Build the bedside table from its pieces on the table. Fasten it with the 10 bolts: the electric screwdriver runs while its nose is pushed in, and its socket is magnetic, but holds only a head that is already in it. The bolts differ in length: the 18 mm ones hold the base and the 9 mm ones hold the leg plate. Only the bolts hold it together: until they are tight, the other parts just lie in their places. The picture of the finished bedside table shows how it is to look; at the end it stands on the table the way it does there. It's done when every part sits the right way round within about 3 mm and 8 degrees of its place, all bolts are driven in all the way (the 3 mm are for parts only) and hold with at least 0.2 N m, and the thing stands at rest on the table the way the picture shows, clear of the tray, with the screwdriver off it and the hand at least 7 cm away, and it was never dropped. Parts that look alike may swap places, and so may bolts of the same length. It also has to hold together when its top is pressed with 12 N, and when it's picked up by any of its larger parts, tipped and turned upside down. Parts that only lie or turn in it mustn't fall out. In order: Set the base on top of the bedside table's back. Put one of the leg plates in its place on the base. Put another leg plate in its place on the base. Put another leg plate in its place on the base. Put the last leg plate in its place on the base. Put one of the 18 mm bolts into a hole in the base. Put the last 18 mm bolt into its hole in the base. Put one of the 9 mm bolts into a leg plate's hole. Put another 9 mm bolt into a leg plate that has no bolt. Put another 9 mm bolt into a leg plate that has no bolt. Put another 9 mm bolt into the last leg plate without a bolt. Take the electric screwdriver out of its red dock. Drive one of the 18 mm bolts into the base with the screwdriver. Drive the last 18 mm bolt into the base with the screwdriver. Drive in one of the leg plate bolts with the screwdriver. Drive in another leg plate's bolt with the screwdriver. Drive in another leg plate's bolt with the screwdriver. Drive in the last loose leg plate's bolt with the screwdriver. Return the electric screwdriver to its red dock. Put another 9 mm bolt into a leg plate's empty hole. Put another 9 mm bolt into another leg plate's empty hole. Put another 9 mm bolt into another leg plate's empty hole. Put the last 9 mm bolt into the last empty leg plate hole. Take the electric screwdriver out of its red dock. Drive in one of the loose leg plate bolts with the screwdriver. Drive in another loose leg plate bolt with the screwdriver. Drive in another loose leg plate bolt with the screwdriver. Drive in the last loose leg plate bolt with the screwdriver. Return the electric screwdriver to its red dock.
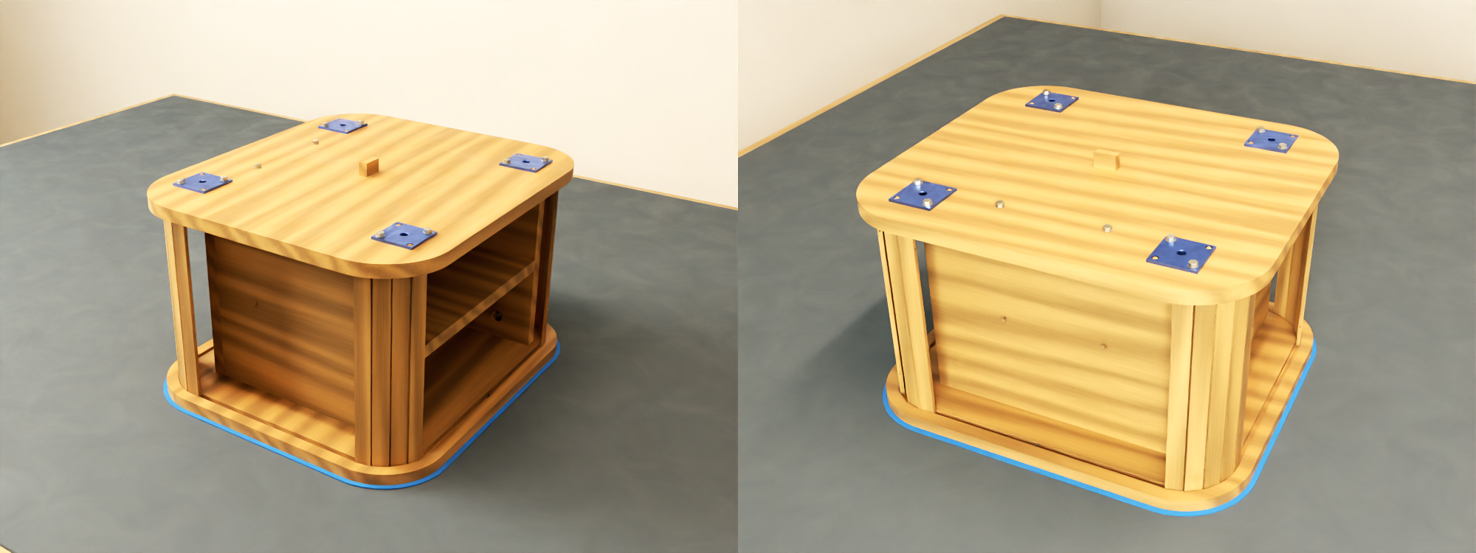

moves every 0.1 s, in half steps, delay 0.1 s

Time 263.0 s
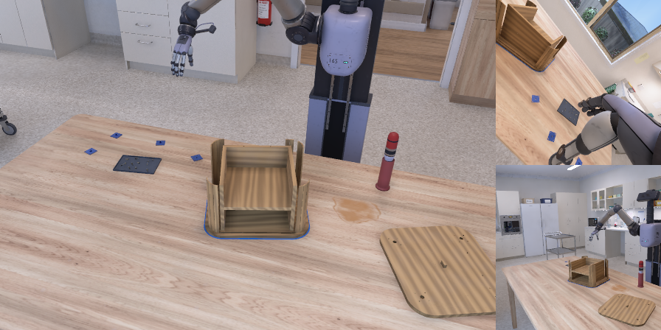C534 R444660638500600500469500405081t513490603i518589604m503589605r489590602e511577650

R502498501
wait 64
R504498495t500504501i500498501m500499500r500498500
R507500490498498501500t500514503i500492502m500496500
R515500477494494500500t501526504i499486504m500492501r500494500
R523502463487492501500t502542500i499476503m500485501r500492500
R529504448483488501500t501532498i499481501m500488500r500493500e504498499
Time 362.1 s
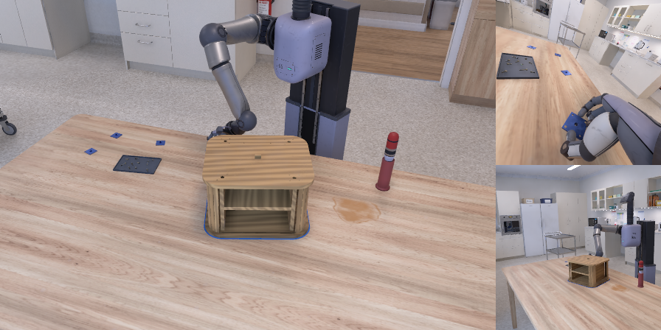C534 R468718593462590476447500585018t514519591i514561592m505538553r491536547e472619618

R508396473499438502500
R506394471499436502500
R507394469500436500500
R507394469500436500500
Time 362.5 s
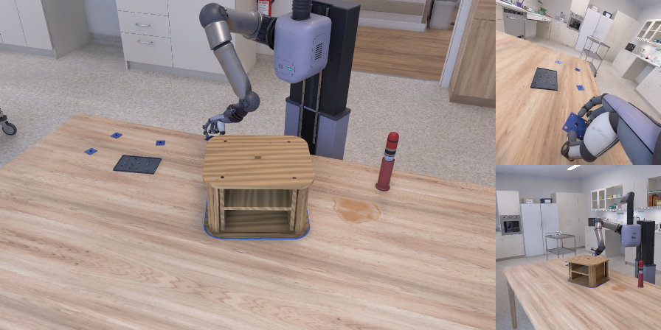C534 R469700588473589464420500560018t513519590i514561592m505538553r491536547e473604625

R505394466500434500500t501506499
R506396462499434502500
R506404458499434502500
R505428460499434502500
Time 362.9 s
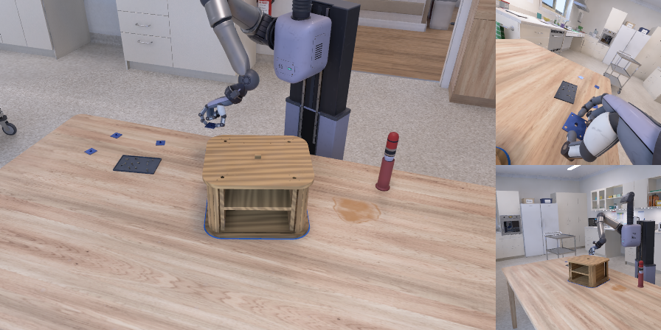C534 R470686583486589458405500532018t514519591i514561592m505538553r491536547e472591636

R504456462500434500500
R503478466500436500500
R501490465500436500500e469504543
R503496466500434500500
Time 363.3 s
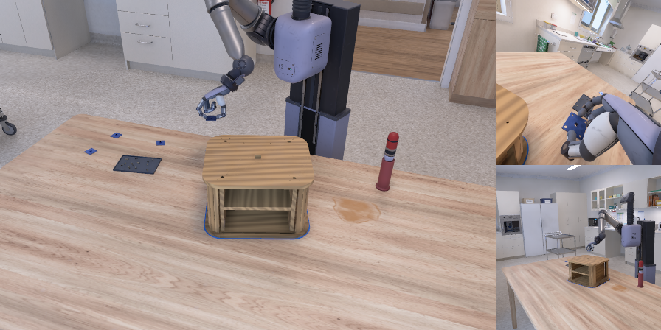C534 R471679576503589455400500493018t514519591i514561592m505538553r491536547e469588644

R504498464500434500500
R506498464500434500500
R506498464500434500500
R504498464498436499500
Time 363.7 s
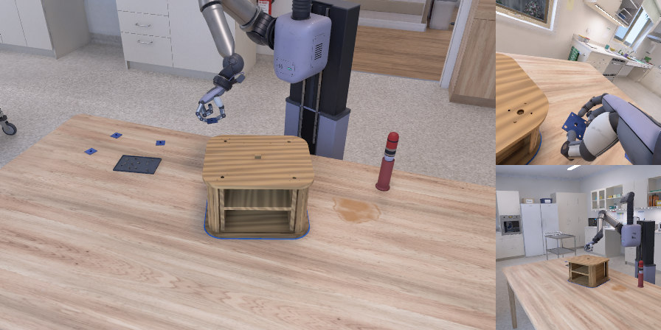C534 R472679571517590459408500462018t514519591i514561592m505538553r491536547e465589649

R504498464498436499500
R502498463498436499500
R504498462499434502500
R504500462499434502500
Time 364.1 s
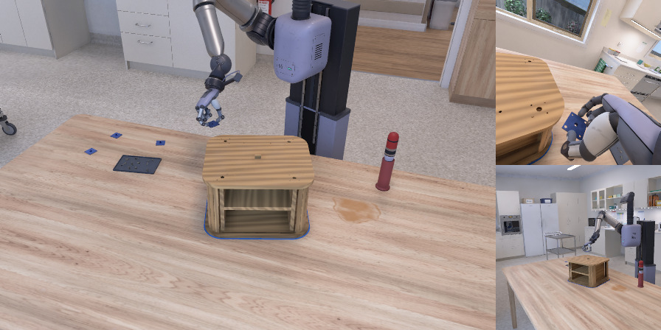C534 R473679565531589467426500432018t514519591i514561592m505538553r491536547e463591651

R507500460500434500500
R507500460500434500500
R509498461500434500500
R508498463500436500500
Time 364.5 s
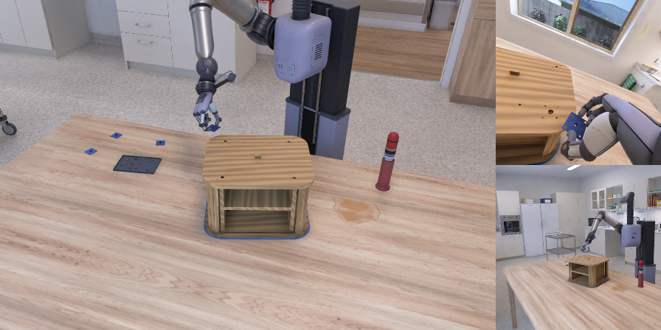C534 R474679560540589480455500411018t514519591i514561592m505538553r491536547e465592645

R508498465500438500500
R507498467500444500500
R508498471500452500500
R506498479500464500500
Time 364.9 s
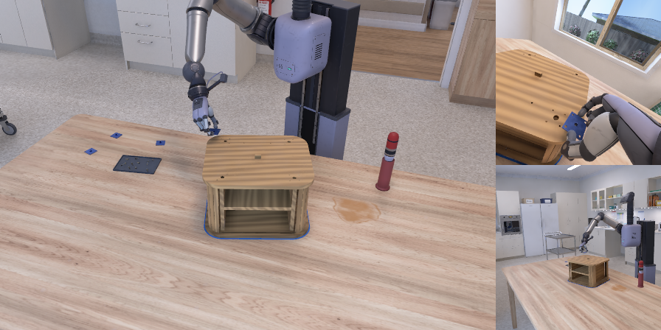C534 R475679554544589494487500401018t514519591i514560592m505538553r491536547e466596638

R506498485500476500500
hold
R503498497498494499500
R502498499
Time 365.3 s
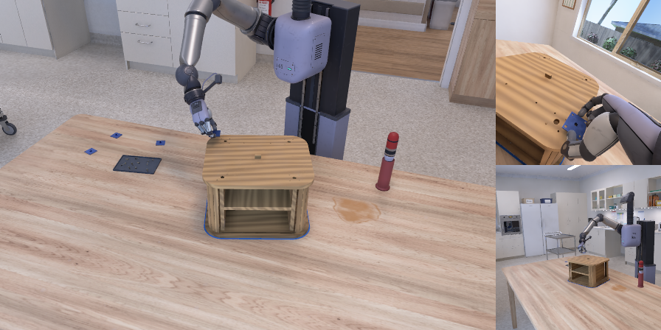C534 R476679552545589500500500400017t514519591i514560592m505538553r491536547e466598635

hold
hold
hold
hold
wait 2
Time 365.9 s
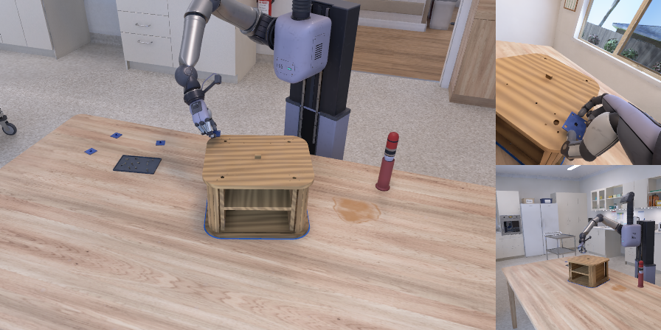C534 R476679552545589500501499400017t514519591i514560592m505538553r491536547e466599635

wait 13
R504500501
R506500500
R513504499
R518506501501500502500
R527510501
R535512501501500504500
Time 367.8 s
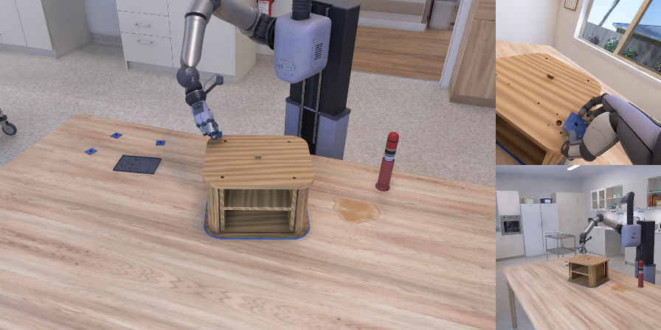C534 R478680552544590500501500400017t514519591i514560592m505538553r491536547e466598635

R537514500501500504500
R533516501499500504500
R525514501499500504500
R516514500
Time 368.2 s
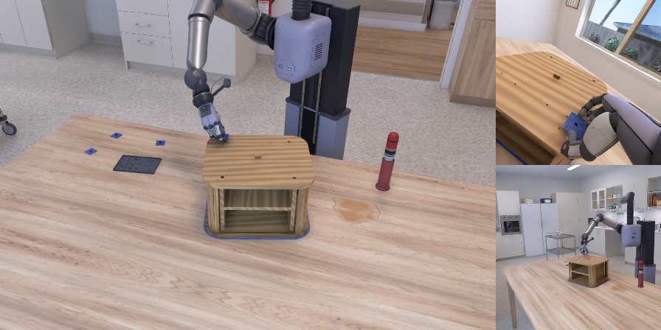C534 R483683552542591500501500400017t514519591i514560592m505538553r491536547e467598634

R508510500
hold
hold
hold
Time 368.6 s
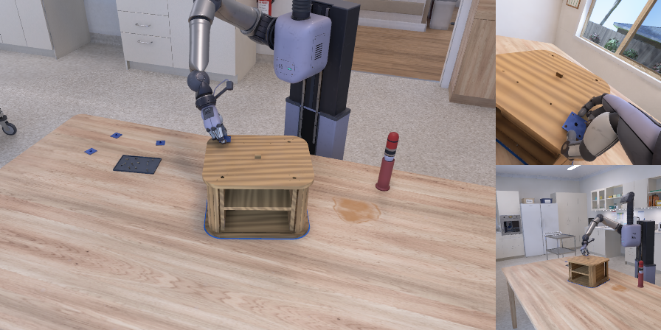C534 R484684552542591500501500400017t514519591i514560592m505538553r491536547e467599634

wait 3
Rt501506498
hold
R502500501
R502500499
R501502498
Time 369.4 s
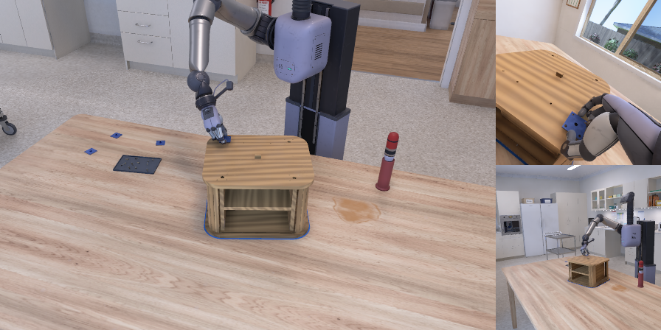C534 R484684552542591500501500400017t514519591i514560592m505538553r491536547e467599634

hold
R502500499
R504500499
R504500501
